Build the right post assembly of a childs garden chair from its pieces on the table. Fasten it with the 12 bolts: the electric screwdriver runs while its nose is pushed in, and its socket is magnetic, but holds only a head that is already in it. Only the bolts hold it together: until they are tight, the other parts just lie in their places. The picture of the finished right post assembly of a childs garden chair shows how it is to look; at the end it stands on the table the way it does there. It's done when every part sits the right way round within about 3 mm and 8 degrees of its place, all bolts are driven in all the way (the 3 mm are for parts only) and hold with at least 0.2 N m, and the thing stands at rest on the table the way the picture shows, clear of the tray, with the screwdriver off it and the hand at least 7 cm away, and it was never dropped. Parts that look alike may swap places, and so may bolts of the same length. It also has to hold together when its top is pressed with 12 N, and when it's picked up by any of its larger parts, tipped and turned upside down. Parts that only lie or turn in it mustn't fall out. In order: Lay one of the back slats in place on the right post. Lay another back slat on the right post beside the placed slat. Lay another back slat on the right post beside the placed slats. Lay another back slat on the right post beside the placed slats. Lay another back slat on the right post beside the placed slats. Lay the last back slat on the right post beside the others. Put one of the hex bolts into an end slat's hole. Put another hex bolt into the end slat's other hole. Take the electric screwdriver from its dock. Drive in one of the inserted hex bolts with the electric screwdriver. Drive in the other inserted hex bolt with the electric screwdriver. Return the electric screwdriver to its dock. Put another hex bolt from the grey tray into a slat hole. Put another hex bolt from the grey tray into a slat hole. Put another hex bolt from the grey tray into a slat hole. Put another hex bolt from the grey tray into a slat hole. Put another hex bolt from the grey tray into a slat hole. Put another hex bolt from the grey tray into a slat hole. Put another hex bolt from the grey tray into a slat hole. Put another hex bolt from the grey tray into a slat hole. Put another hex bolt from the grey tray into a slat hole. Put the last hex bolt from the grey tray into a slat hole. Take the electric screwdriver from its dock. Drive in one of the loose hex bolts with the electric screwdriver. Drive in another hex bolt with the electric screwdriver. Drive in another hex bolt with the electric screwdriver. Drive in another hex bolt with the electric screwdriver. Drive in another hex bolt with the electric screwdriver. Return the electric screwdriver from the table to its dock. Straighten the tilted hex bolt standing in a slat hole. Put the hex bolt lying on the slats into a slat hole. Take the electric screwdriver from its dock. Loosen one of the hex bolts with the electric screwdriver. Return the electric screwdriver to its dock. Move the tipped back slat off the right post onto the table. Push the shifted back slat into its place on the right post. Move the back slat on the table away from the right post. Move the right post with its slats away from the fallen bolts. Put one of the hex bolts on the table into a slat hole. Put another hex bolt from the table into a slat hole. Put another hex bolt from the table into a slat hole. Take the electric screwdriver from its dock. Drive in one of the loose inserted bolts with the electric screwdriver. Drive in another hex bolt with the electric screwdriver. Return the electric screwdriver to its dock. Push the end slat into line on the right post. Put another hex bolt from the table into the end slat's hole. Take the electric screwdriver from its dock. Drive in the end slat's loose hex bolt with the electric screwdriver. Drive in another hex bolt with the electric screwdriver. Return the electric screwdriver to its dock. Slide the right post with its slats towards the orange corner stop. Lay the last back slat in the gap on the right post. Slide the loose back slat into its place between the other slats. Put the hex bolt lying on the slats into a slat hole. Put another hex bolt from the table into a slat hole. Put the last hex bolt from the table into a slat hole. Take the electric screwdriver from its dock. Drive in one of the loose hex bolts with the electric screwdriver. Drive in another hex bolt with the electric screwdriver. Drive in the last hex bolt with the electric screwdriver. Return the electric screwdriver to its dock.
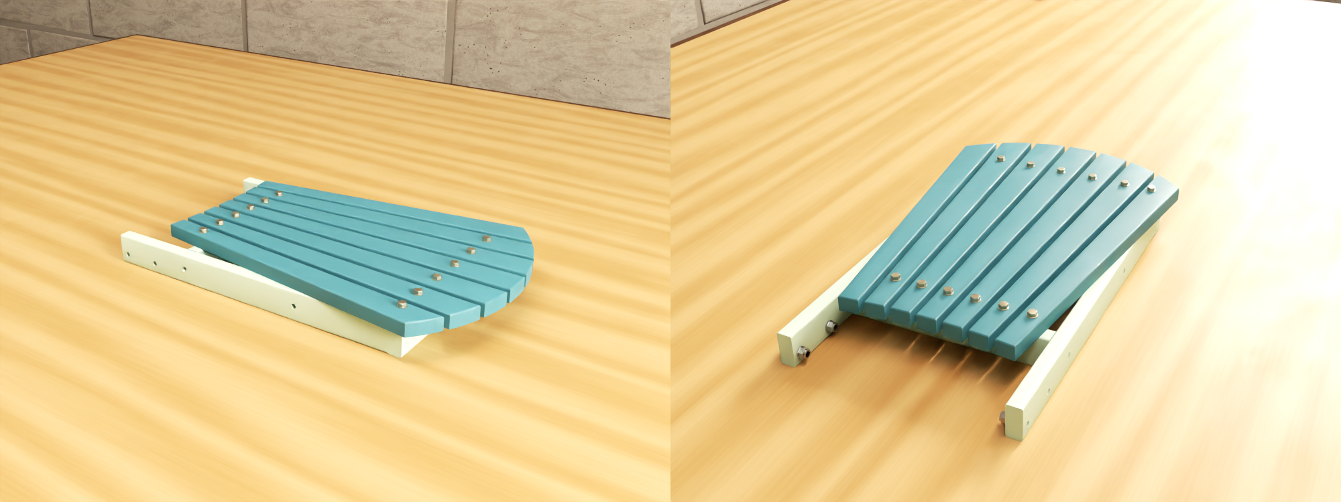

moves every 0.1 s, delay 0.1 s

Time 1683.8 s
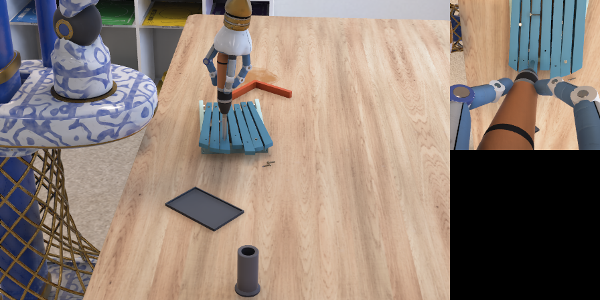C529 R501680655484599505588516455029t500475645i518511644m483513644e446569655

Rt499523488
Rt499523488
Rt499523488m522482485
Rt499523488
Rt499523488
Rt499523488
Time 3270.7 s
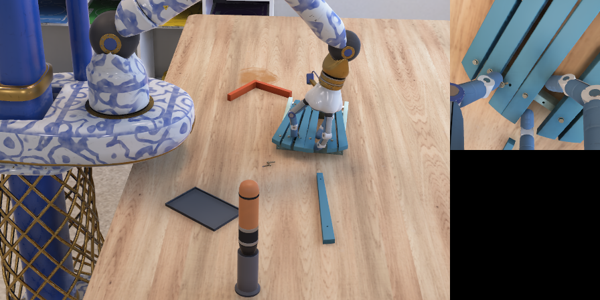C529 R553717659474596505595526483060t500461647i531520647m469521647e510602645

hold
Rt500505499i502497500
Rt500506499m498496500
Ri500496500m499496500
Rt500507499m500495500
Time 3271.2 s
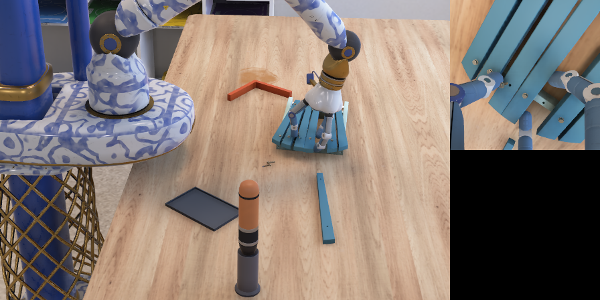C529 R553717659474596505595526484063t500461647i534520647m466520647e510602645

Ri499496500
Rm500495499
Rt500508498i498495499m501494499
hold
Ri498495499m502494499
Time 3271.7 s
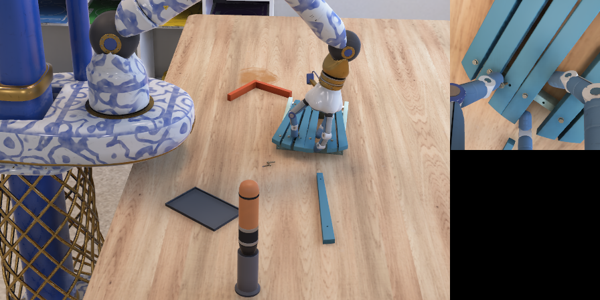C529 R553717659474596505595526484061t500462647i534519647m466520647e510602645

Rt500508498i497495499
Rt500504499i496496499m504496499
Rt500506498i493496498m506495498
Rt500513496i485491495m515491495
Rt500521493i476485490m524485490
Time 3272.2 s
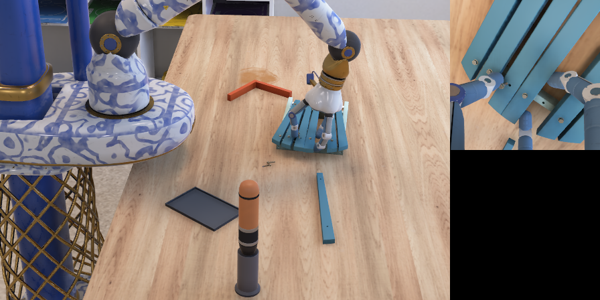C529 R553717659474596505595526483058t500462647i531519646m468520646e510602645

Rt500524492i476484489m525484489
Rt500521493i483486492m516486492
Rt500497501i514504504m488503504
Rt500497501i519506506m486503504
Ri522506506m484503504
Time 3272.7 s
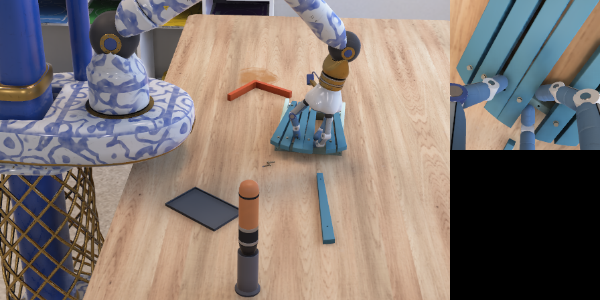C529 R553718659474596505595526483036t500468646i514515642m481516643e510602645

Rt500497501i510501502m489501502
Rt500498501i501498500m496500501
Ri497497499m503499499
Ri496498499m505499499
Rt500501500
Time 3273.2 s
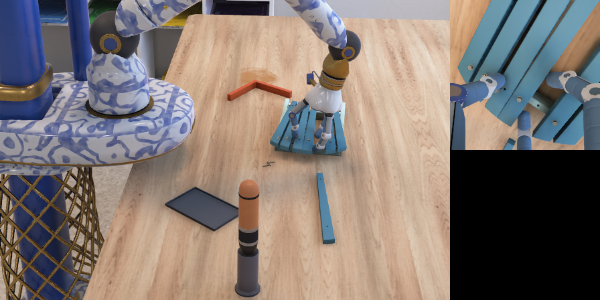C529 R553717659474596505595527483059t500464647i532518647m466519647e510602645

Ri499500500
Rt500502500
Rm501499500
hold
Rm502498500
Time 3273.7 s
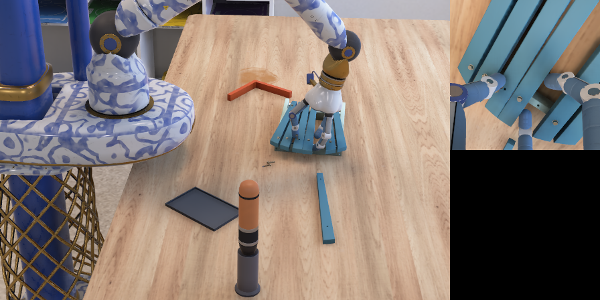C529 R553717659474596505595527483055t500465647i530517646m469518647e510602645

Rt500502499
hold
hold
hold
hold
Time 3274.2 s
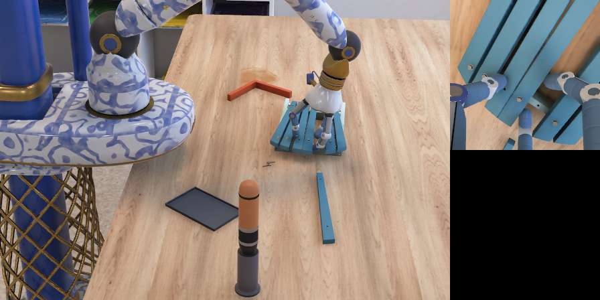C529 R553717659474596505595527483053t500466647i530517646m470518647e510602645

hold
Rm501498499
hold
Rt500499500
hold
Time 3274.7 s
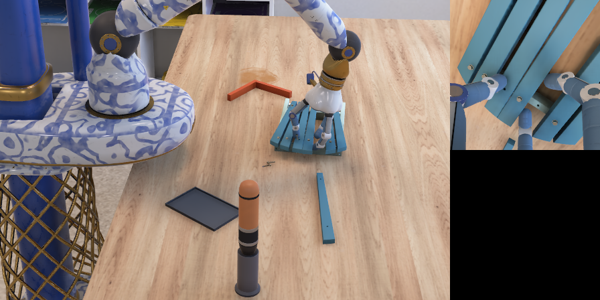C529 R553717659474596505595527483052t500466646i530517646m471517646e510602645

hold
Rm500498500
hold
hold
hold
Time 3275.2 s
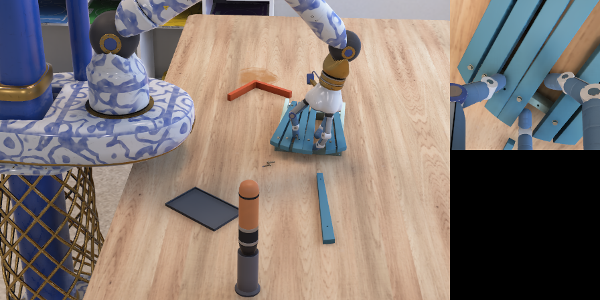C529 R553717659474596505595527483053t500465646i530517646m471517646e510602645

hold
hold
hold
Rt500501500m500499500
hold
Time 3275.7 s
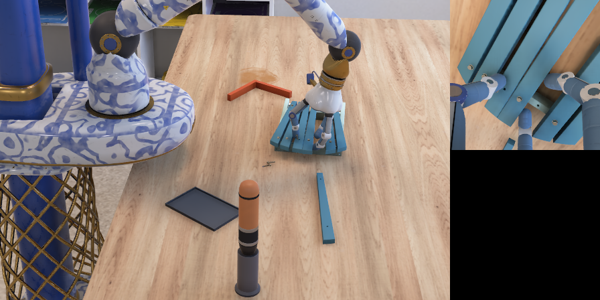C529 R553717659474596505595527483053t500465647i530517646m470517646e510602645

hold
hold
Rm499498500
hold
hold
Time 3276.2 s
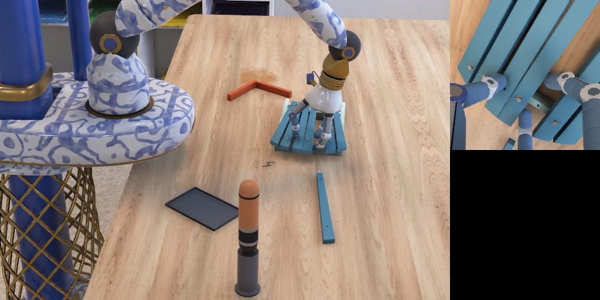C529 R553717659474596505595527483053t500466647i530517646m470517647e510602645

hold
Rt500499500
hold
hold
hold
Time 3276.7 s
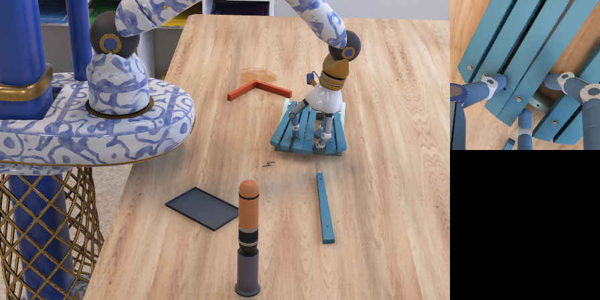C529 R553717659474596505595527483053t500465647i530517646m470517647e510602645

hold
hold
Rt500501500
hold
hold
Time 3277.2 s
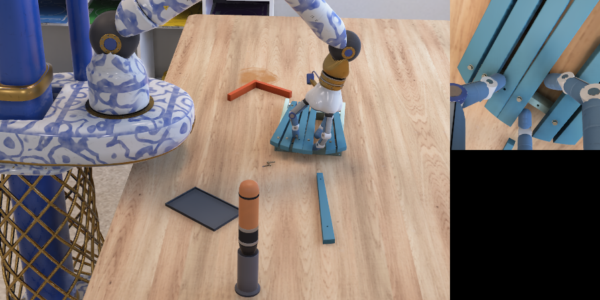C529 R553717659474596505595527483053t500465647i530517646m470517647e510602645

hold
hold
hold
hold
hold
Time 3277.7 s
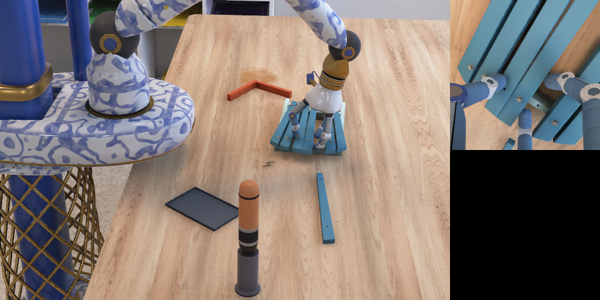C529 R553717659474596505595527483053t500466647i530517646m470517647e510602645

Rt500498500i501501500m498500500
Rt500494500i504503500m494502500
Rt500493500m493502500
Rt500494500m494502500
Rt500498500i502501500m498502500
